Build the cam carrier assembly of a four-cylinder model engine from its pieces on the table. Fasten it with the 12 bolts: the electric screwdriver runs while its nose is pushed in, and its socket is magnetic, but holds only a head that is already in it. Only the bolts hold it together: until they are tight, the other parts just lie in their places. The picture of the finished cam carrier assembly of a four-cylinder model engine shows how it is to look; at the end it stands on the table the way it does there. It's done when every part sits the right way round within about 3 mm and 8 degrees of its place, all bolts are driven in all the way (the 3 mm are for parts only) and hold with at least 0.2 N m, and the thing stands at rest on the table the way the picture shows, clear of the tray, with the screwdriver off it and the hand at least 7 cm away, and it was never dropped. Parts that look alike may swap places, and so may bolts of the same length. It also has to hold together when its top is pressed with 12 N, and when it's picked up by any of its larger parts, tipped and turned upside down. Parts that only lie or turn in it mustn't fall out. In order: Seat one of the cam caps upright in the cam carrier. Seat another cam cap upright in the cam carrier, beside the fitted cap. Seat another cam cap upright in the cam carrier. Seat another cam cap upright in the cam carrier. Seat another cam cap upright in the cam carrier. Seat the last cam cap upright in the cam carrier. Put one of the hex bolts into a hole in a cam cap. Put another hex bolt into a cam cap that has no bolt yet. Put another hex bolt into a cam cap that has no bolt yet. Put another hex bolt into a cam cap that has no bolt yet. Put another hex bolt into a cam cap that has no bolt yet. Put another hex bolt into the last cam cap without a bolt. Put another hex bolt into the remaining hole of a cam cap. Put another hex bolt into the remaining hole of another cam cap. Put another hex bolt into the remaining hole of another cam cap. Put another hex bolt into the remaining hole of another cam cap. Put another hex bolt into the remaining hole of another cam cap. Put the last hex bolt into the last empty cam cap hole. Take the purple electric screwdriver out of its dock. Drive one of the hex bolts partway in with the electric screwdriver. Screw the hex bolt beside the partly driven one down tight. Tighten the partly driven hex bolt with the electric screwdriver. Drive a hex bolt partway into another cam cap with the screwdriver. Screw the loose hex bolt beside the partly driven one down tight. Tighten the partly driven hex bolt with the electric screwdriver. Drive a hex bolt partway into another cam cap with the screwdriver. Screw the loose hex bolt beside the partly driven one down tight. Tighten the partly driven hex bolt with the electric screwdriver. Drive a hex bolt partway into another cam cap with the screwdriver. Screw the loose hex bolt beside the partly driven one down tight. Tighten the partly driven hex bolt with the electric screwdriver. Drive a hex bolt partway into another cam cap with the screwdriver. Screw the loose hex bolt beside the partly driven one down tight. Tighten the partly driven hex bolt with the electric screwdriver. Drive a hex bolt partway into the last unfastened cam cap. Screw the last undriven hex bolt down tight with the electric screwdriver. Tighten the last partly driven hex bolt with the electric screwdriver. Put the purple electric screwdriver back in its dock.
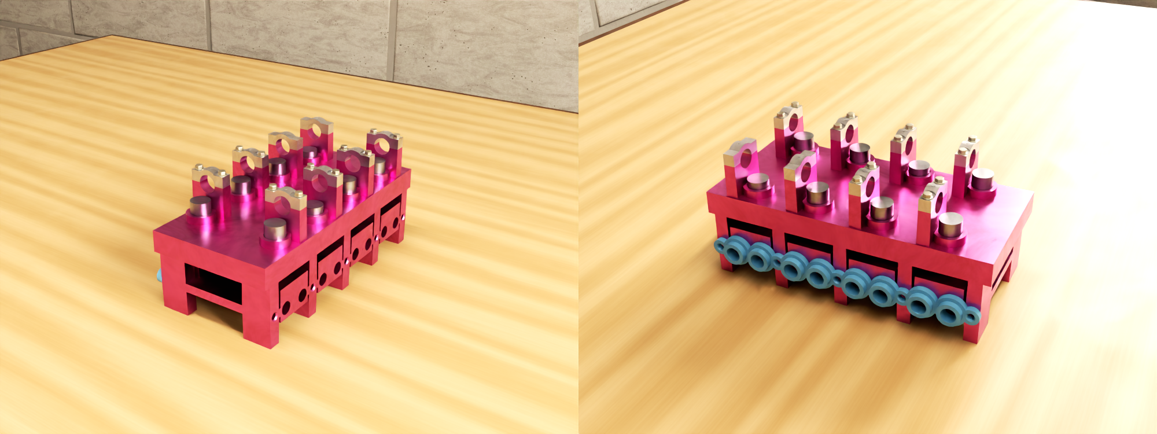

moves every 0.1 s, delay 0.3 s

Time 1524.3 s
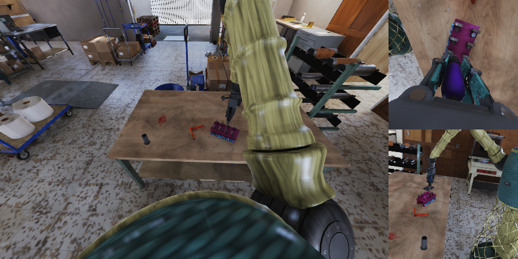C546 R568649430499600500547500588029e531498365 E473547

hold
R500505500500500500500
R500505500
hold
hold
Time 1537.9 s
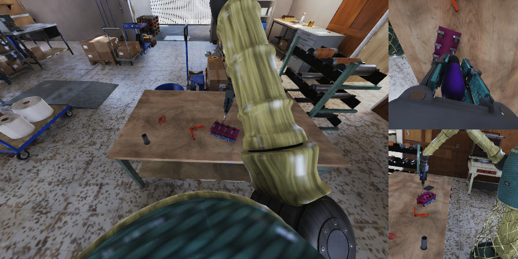C546 R565644449499600500547501588029e527505369 E473547

hold
R499499499
R499499499
R499500499
hold
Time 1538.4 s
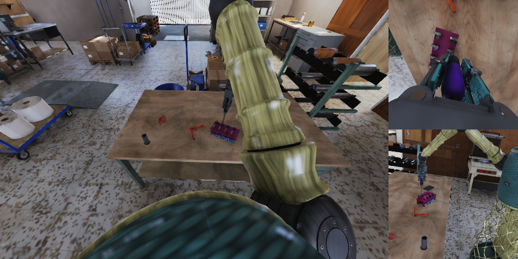C546 R565646451499600500547501588029e527507370 E473547

R500499499
R500500499
hold
hold
hold
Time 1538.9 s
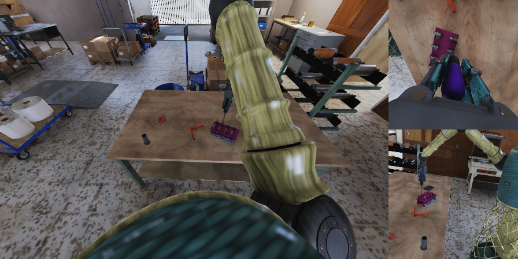C546 R565647451499600500547500588029e527507370 E473547

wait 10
R500500500500503500500
R500500500500506500500
R500501499500507500500
R499501499500507500500
R499500499500507500500
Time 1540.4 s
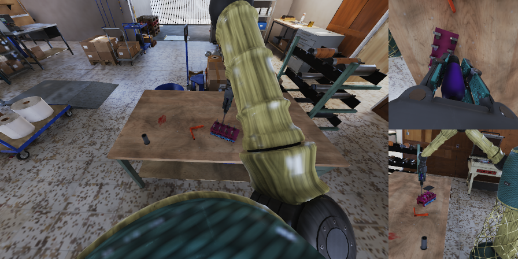C546 R565647451499600500550501587029e527508370 E473547

R499499499500507500500
R500499499500508500500
R500500499500508500500
R499500499499507500500
R499500500499507500500
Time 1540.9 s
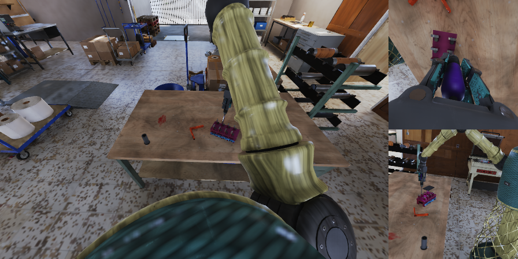C546 R565647450499600501561500579029e524509370 E473547

hold
R500500499500502500500
hold
hold
hold
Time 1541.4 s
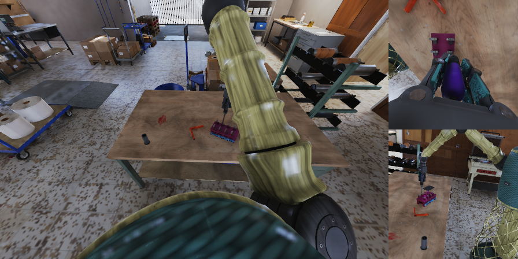C546 R565647451499600500569500572029e523510370 E473547

hold
hold
hold
hold
R499501500
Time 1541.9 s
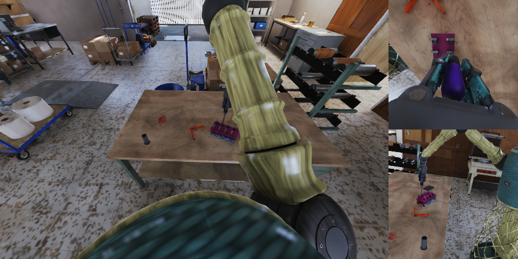C546 R565647451499600501570500572029e523509370 E473547

R499502500
R499503500
hold
R500503499
hold
hold
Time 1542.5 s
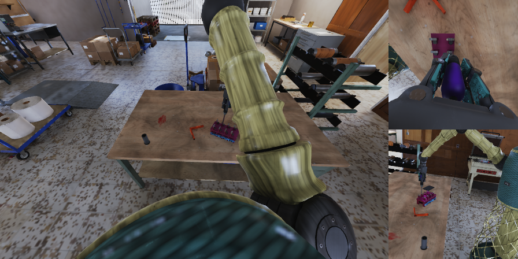C546 R565647451499600501570500572029e522510371 E473547

R499503500
hold
R500503500
R500503499
R500504499
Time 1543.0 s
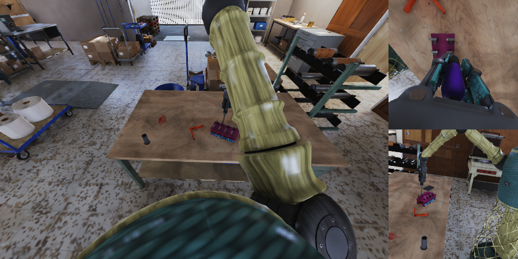C546 R565648451499600501570500572029e523510371 E473547

hold
hold
hold
hold
hold
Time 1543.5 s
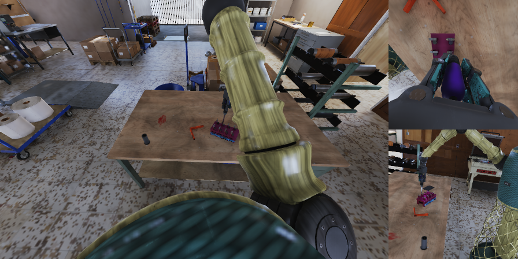C546 R565648451499600501570500572029e523510371 E473547

hold
Re506500502
hold
hold
hold
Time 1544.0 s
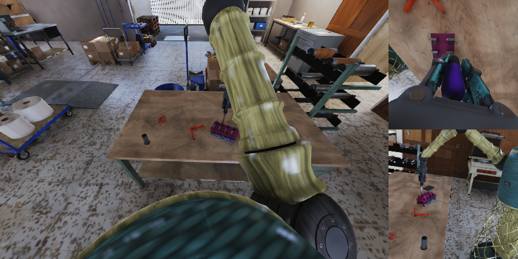C546 R565648451499600501570500572029e524510371 E473547

hold
hold
hold
hold
hold
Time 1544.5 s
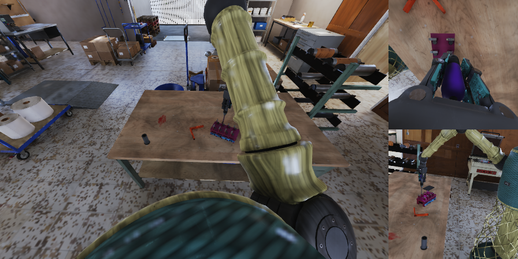C546 R565648451499600501570500572029e524510371 E473547

hold
hold
hold
hold
hold
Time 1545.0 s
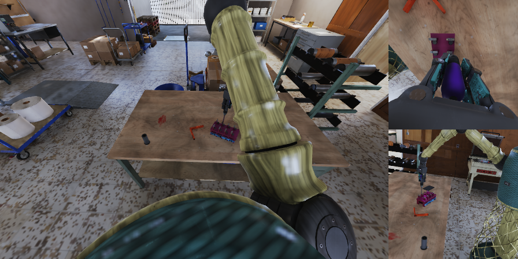C546 R565649451499600501570500572029e524510371 E473547

hold
hold
hold
hold
hold
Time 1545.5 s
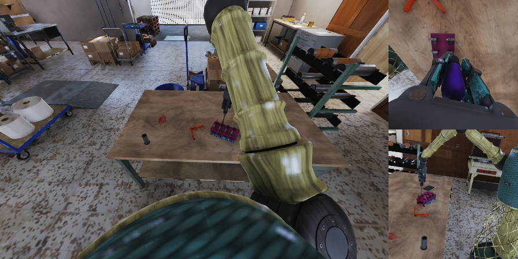C546 R565649451499600501570500572029e524510371 E473547

hold
R500500500
R500498500
R500494498500497500500
R499490497500493500500
R499488495499489500500
R499490493499485500500
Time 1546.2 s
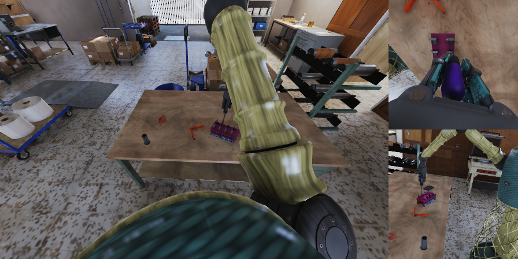C546 R565648451499600501569500572029e524509371 E473547

R499494493500485500500
R499496495500488500500
R500498497500492500500
hold
hold
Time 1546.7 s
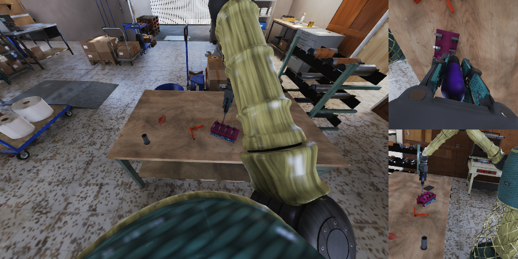C546 R564645448499600500550501587029e528504368 E473547

hold
hold
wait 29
R497498498
R494499496
R492500495
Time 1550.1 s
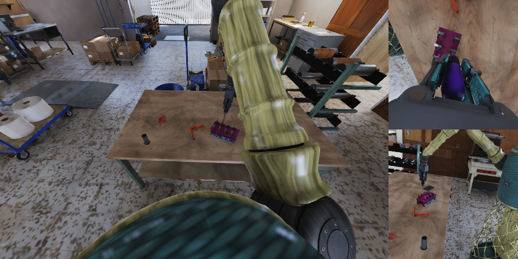C546 R564645448499600500547501588029e529504368 E473547

R493502495
R496502496
hold
R500500499
hold
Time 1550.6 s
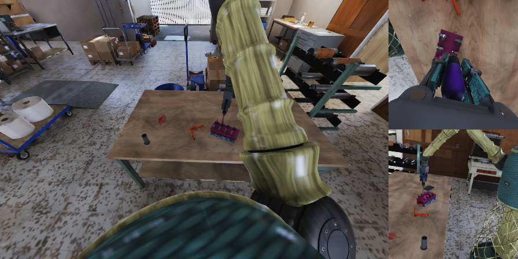C546 R562646446499600500547500588029e527503368 E473547

R499500499
hold
R499500499
hold
hold
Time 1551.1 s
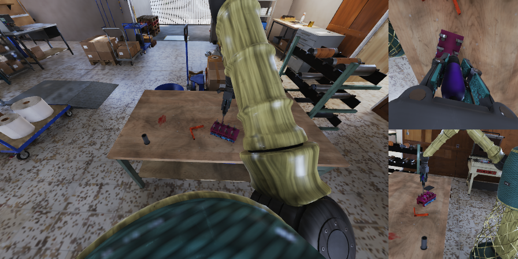C546 R562646446499600500547501588029e527504368 E473547

R500499499
hold
hold
hold
hold
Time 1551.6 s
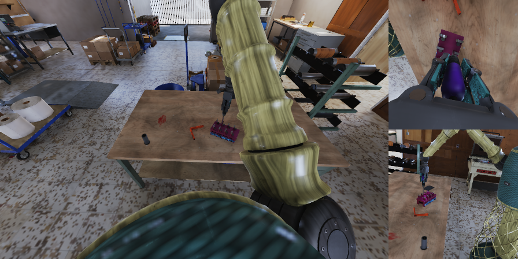C546 R562647446499600500547500588029e527504368 E473547

hold
hold
hold
hold
hold
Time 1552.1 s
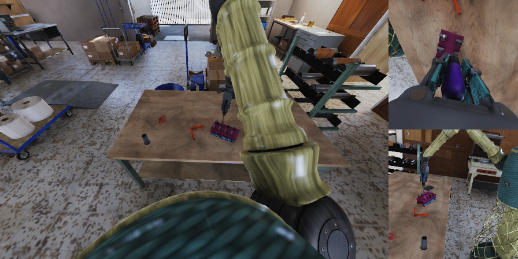C546 R562647446499600500547500588029e527504368 E473547

hold
hold
R500499499500501500500
R500499500500503500500
R500500500500506500500
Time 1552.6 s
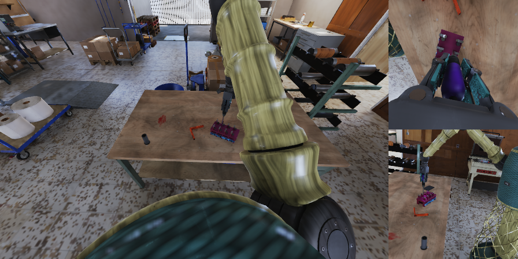C546 R562647446499600500547500588029e527504368 E473547

R500500500500507500500
R500500500500508500500
R500500499500508500500
R500500499500507500500
R500500499500507499500
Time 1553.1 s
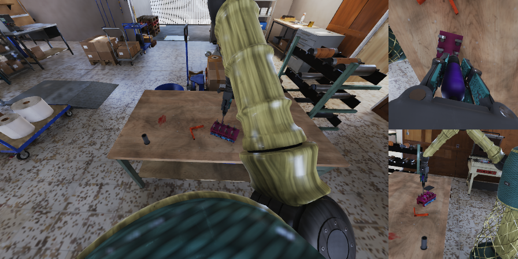C546 R562647446498600500556501583029e526505368 E473547

R500500499500507499500
R500500500500507499500
R499500500500507500500
R499499499500505500500
hold
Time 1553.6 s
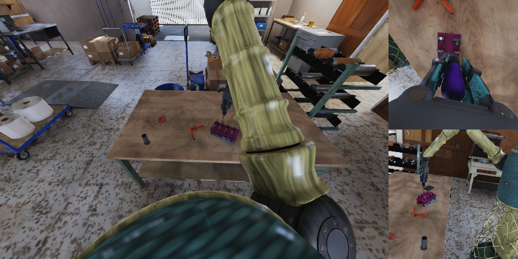C546 R562647446499600500566500575029e523506368 E473547

hold
hold
hold
hold
hold
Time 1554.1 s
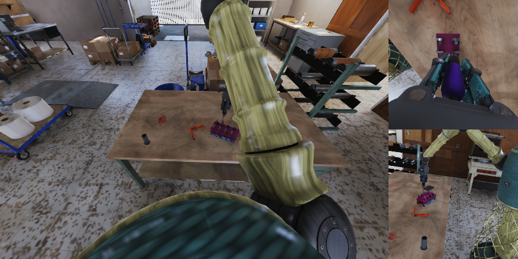C546 R562647446499600501570500572029e522506368 E473547

hold
hold
R499500500
R499502500
hold
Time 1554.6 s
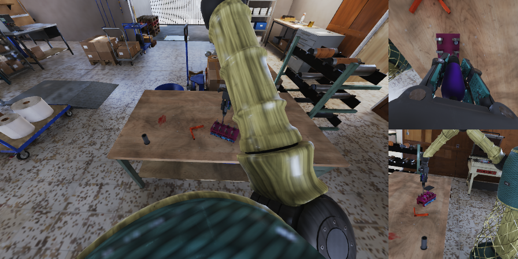C546 R562647446499600501570500572029e522506368 E473547

R500503499
R500503499
R500503500
R499503500
hold
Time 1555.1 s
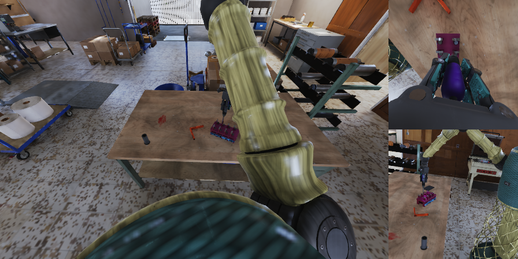C546 R562648446499600501570500572029e522507369 E473547

R500504499
hold
hold
hold
R499504500
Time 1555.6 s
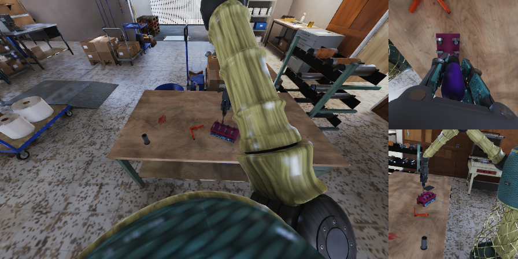C546 R562648446499600501570500572029e522507369 E473547

hold
hold
hold
hold
hold
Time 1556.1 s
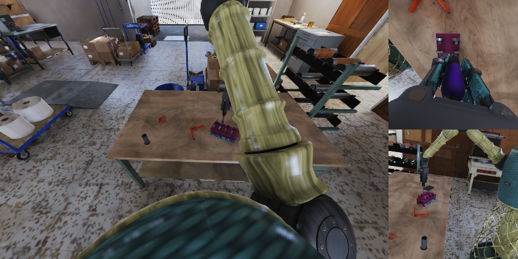C546 R562648446499600500570500572029e522507369 E473547

Re508499501
hold
hold
hold
hold
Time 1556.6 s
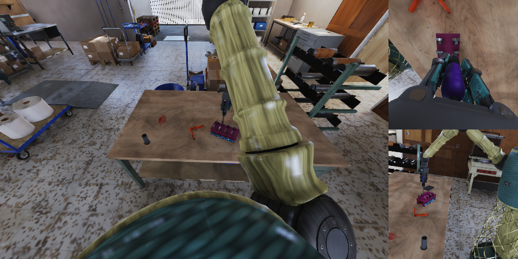C546 R562648446499600500570500572029e523506369 E473547

hold
hold
R499503499
R499504499
R499505500
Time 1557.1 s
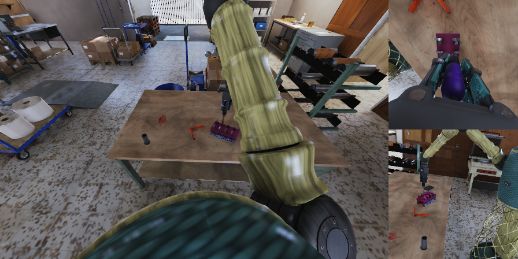C546 R562648446499600500570500572029e524506369 E473547

hold
hold
R499504499
R499505499
hold
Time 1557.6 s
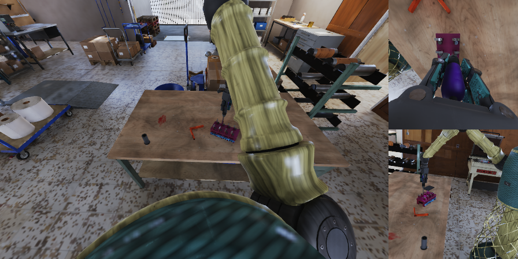C546 R562649446499600500570500572029e523507369 E473547

hold
R499505500
hold
hold
R499505500
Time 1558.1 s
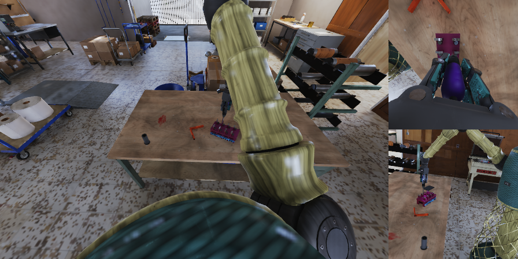C546 R562649446499600500570500572029e523507369 E473547

hold
R499506500
hold
hold
hold
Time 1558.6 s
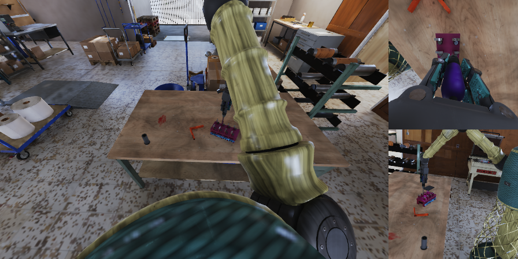C546 R562649446499600500570500572029e523507370 E473547

hold
hold
hold
hold
R499506499
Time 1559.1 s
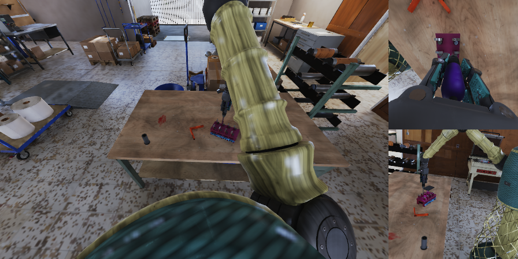C546 R562649446499600500570500572029e523507370 E473547

hold
hold
hold
hold
hold
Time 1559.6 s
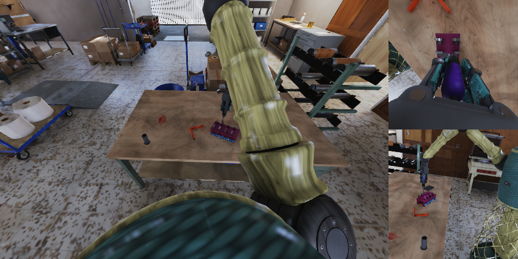C546 R562650446499600501569500572029e524507370 E473547

hold
hold
hold
hold
hold
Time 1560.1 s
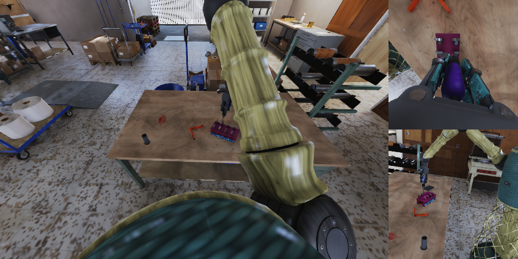C546 R562650446499600501570500572029e523507370 E473547

hold
hold
hold
hold
hold
